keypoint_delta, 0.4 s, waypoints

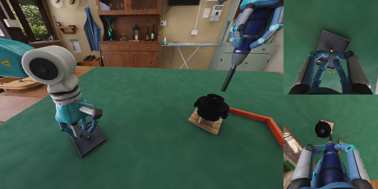R 288 26 314, 1 100 -1, 97 0 25, 28, tips 0 -21 122, 21 0 122, 0 20 123, -21 0 122. L -186 271 214, 0 100 0, 37 0 -93, 21, tips 0 17 123, 17 0 123, 0 -17 123, -17 0 123. Base. Head 0 32. Camera 302, 0 53 85, 100 0 0

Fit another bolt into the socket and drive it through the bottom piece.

R493499504505499509476501501t501527483i458505463m503456460r538506470 L499501500498500504502500496i501500500m500500500r500500500 B500500500
